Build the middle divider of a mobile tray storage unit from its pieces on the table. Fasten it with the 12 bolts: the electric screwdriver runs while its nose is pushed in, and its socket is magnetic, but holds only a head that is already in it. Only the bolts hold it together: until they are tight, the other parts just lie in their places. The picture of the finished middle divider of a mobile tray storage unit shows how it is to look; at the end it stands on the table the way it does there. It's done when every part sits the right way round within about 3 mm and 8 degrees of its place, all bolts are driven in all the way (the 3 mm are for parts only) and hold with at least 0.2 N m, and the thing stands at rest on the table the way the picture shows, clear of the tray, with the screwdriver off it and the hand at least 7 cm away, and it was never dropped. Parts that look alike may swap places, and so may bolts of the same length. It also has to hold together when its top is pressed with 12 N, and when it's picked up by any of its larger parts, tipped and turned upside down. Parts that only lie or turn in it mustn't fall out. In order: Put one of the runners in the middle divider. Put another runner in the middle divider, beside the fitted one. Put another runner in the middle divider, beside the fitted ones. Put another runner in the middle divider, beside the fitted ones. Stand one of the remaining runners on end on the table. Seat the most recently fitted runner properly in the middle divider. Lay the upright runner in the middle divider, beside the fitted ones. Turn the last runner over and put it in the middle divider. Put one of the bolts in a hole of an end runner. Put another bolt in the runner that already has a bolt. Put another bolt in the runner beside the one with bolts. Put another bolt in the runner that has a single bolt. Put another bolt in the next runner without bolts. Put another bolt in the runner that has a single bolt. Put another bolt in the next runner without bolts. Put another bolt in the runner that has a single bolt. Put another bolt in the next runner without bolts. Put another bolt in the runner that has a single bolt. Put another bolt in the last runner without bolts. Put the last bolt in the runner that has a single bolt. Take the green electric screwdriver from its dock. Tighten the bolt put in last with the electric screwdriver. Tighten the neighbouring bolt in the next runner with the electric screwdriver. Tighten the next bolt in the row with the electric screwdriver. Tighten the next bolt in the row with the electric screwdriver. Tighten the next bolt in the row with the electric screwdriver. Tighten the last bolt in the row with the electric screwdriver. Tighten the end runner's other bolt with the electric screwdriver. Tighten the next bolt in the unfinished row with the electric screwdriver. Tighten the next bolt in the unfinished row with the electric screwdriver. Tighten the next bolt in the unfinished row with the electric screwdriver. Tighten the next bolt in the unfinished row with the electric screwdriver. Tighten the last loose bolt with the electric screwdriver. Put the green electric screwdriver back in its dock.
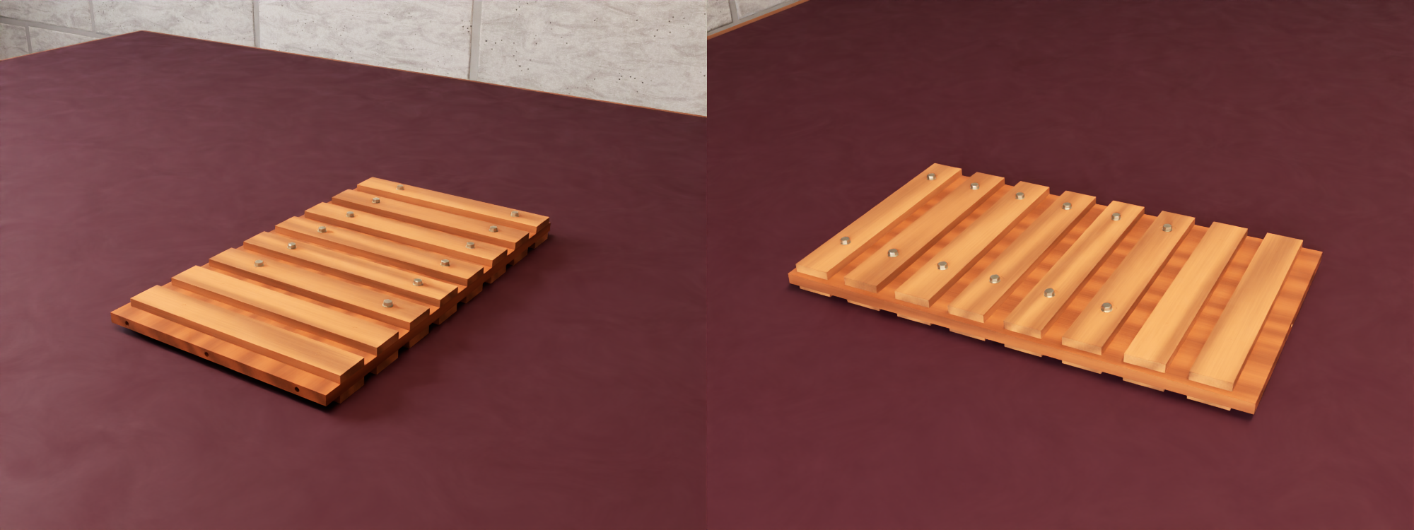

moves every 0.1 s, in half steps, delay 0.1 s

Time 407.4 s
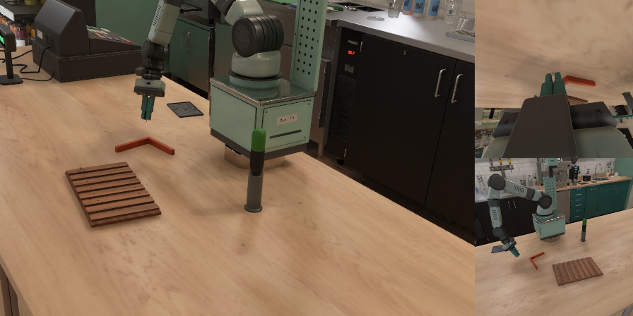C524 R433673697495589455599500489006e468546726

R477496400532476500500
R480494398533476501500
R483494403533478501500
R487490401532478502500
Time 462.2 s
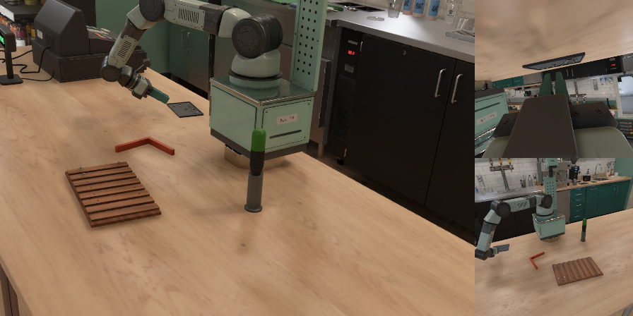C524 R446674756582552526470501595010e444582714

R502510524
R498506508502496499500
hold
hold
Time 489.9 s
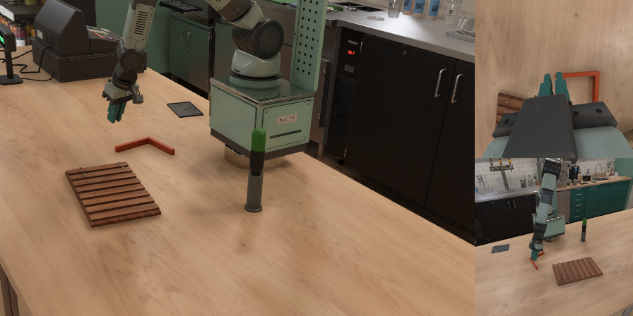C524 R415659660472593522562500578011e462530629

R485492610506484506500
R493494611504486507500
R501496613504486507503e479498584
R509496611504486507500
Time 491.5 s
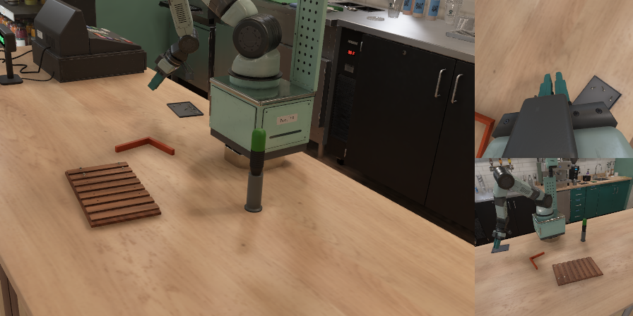C524 R434659746443580518530500595010e455537701

R562532587504492511500
R559532581503492512500
R554532573502494511500
R547530561503494510500e527554563
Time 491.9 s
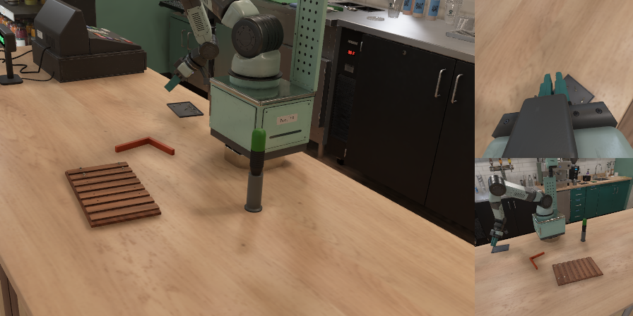C524 R447666764436575516524500597010e461549721

R536528546502496508500
R523522528
R513514514
hold
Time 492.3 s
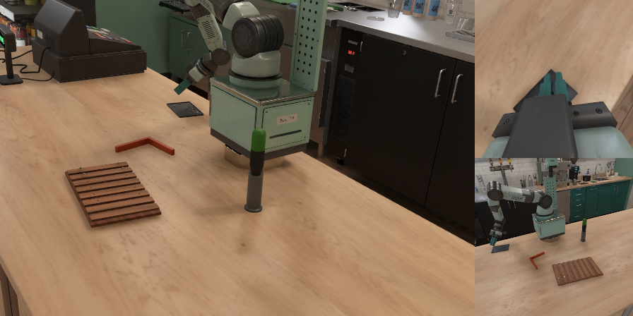C524 R453671772432572515522500598010e466558731

R501500502
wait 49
R500502500
R500506500502498503500
R500512500501498506500
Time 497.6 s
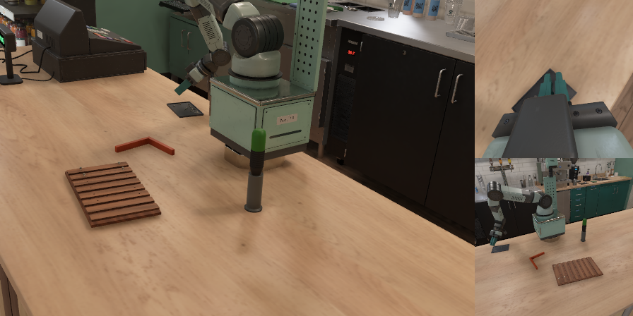C524 R453671772432572515522500598010e466559732

R500520500502498511500
R499526498504500514500
R501530497504500514500
R501530497503498512500
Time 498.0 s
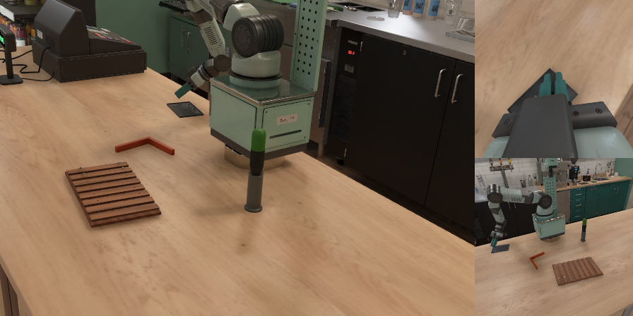C524 R453675772427567515521500598010e468564735

R500526500502498511500
R501520502
R499514503
R498508501
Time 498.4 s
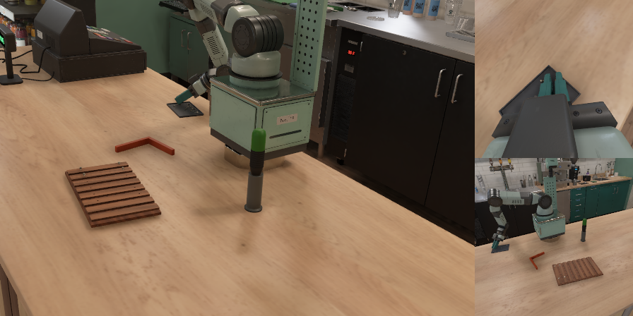C524 R453680772423561516520500598010e470572739

R498506501
hold
hold
R502504499500500500490
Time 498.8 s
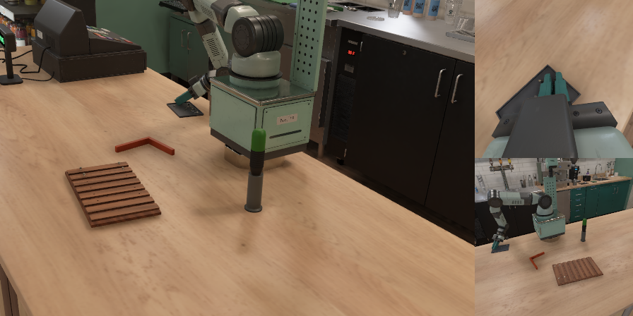C524 R453681772422561516520500598010e470573740

hold
hold
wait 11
R500500500
R500496500
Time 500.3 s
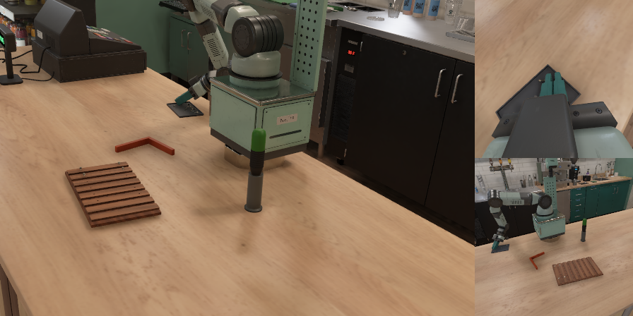C524 R453681772422561516520500598006e470573740

R498486497501502497500
R494476490500502496500
R486472476499504494500
R477474456496506489500
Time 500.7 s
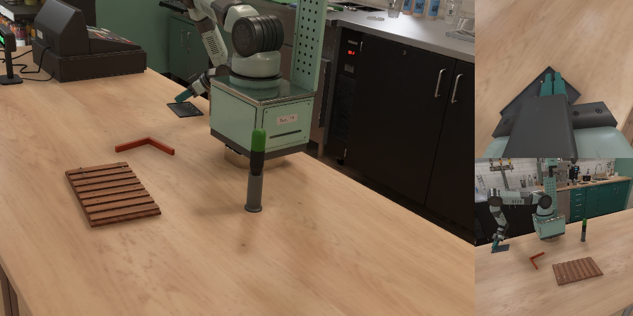C524 R453679772423562517521500598006e469569738

R465480435495510484500
R454486418495514480500
R450490406494516478500e435446404
R445492402491516477500
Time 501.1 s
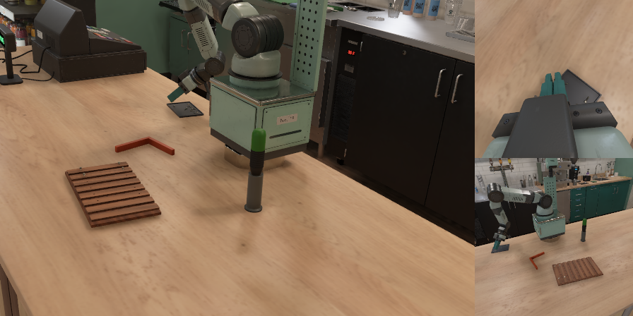C524 R446675760431570520528500596006e461559727

R445496402490516476500
R448496403490516476500
R452496405491516477500
R453498403490516478500
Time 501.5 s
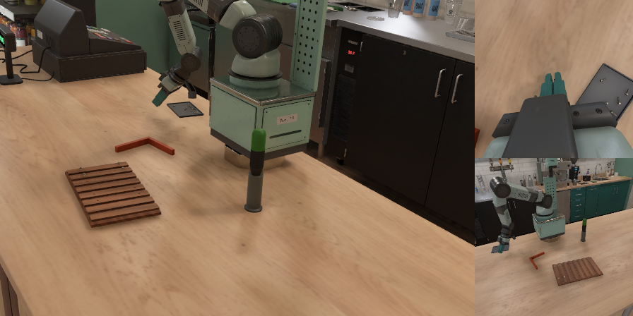C524 R435673740446581522539500592006e450548706

R454502397489516477500
R459502394489516477500
R462502395487516478500
R464502394485516479500
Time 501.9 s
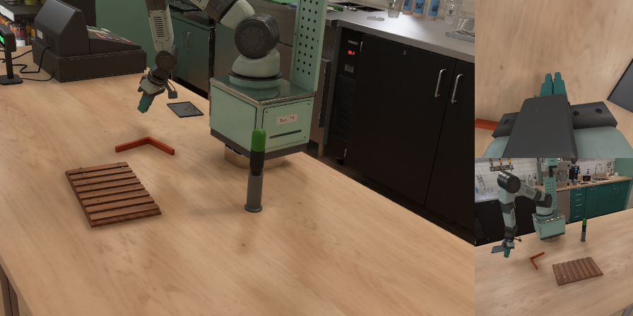C524 R426673719463590521549500587006e446541686

R464502394485516479500
R465502393486516480500
R468500394486516480500
R470500388483516480500
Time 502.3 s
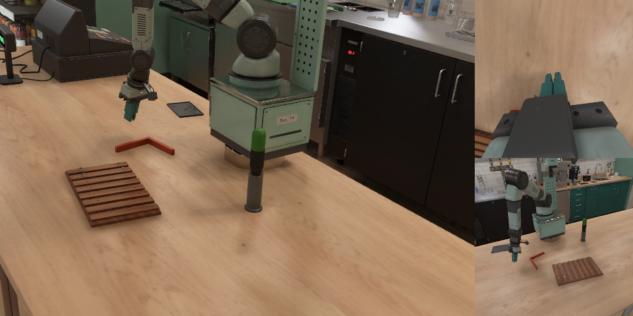C524 R419674697479597515559500581006e446538673

R473500386483516480500
R477502384482516481500
R481502384483516482500
R484500385483516482500
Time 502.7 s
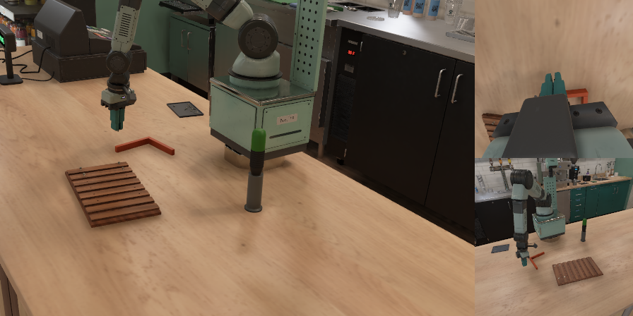C524 R413674673494600506568500573006e445539666

R487500383481516483500
R489500386481516483500e488522491
R489500382479516484500
R490500379479516484500
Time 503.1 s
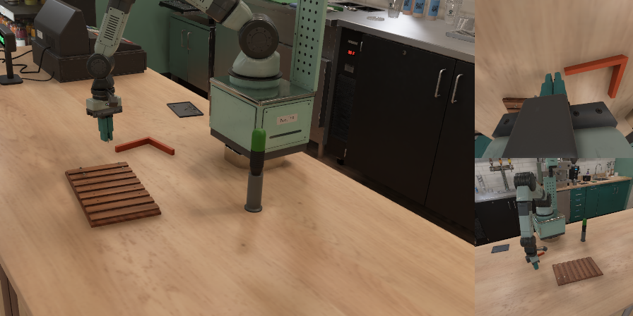C524 R411674650506600493576500565006e443542661

R493500381479516484500
R494500383479516487500
R492500387479516487500
R490498388480516489500
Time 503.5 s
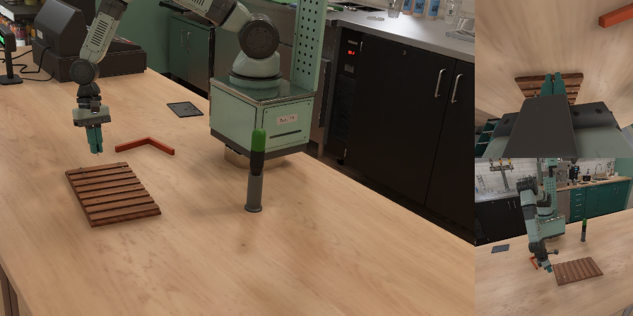C524 R409674625515596478583500556006e440548657

R492500398481514490500
R495504412483512491500
R499508438487510494500
R499510463
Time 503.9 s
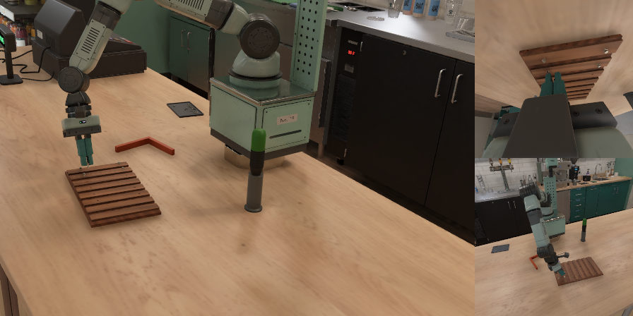C524 R407674604520591464588500547006e437556653

R500508484497502499500
hold
R500500500
R498500501
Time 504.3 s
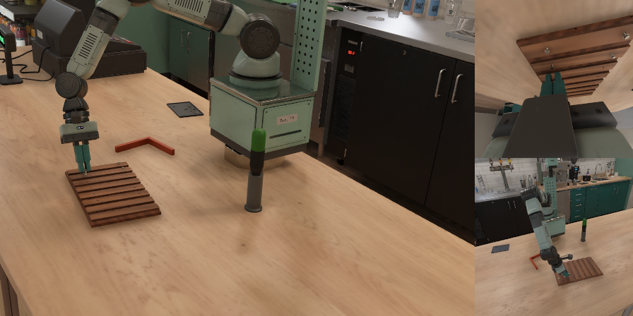C524 R408675599520589460589500545006e436558652

hold
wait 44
R501502497
R502504496
R505510493
